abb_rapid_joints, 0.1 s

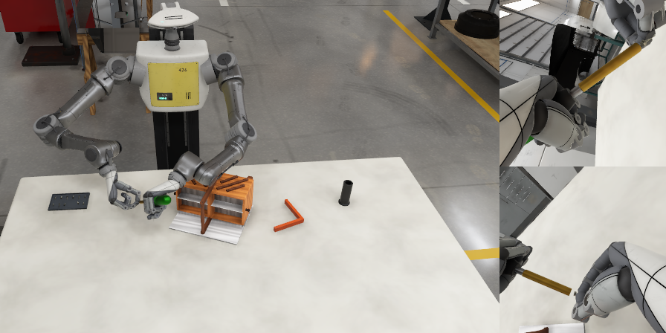R joints 44 54 -44 112 51 -53 129, 715 -152 151, 22 88 -42, 72 -43 -54, 0, tips 19 45 122, 20 57 123, 7 47 74, -11 45 67. L joints 67 17 -38 52 -110 33 122, 851 -96 180, 67 -14 -73, -21 91 -36, 0, tips 22 -64 115, 22 -41 73, 6 -40 74, -10 -36 67. Torso joints 633. Base. Camera 2077 -5 1333, -78 15 -60, 15 99 5
T_ROB_R: MoveAbsJ [43.5,54.5,-44.2,111.9,50.6,-53.2,129.0], vmax, fine, tool0;
T_ROB_R: g_MoveTo 0.0;
T_ROB_R: Set_thumb [18.8,45.4,122.2];
T_ROB_R: Set_index [19.5,57.0,123.2];
T_ROB_R: Set_middle [6.8,46.9,74.5];
T_ROB_R: Set_ring [-10.7,44.5,66.9];
T_ROB_L: MoveAbsJ [67.0,17.1,-38.0,51.7,-110.2,32.8,122.2], vmax, fine, tool0;
T_ROB_L: g_MoveTo 0.0;
T_ROB_L: Set_thumb [22.4,-63.5,115.5];
T_ROB_L: Set_index [21.7,-41.0,73.0];
T_ROB_L: Set_middle [6.2,-39.6,73.5];
T_ROB_L: Set_ring [-9.6,-35.7,67.5];
Set_torso [633.1];
Set_base [0.0,0.0,0.0];

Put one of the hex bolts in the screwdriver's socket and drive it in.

T_ROB_R: MoveAbsJ [43.0,53.1,-44.9,114.1,41.4,-57.6,134.2], vmax, fine, tool0;
T_ROB_R: g_MoveTo 0.2;
T_ROB_R: Set_thumb [18.7,46.8,121.4];
T_ROB_R: Set_index [19.7,55.8,122.6];
T_ROB_R: Set_middle [6.4,47.1,74.1];
T_ROB_R: Set_ring [-10.6,44.5,67.0];
T_ROB_L: MoveAbsJ [67.1,17.2,-38.1,51.8,-110.3,33.0,122.5], vmax, fine, tool0;
T_ROB_L: Set_thumb [24.5,-71.2,109.7];
T_ROB_L: Set_index [21.7,-48.9,60.0];
T_ROB_L: Set_middle [6.4,-48.5,61.5];
T_ROB_L: Set_ring [-11.6,-46.7,58.4];
Set_base [0.0,-0.1,0.0];
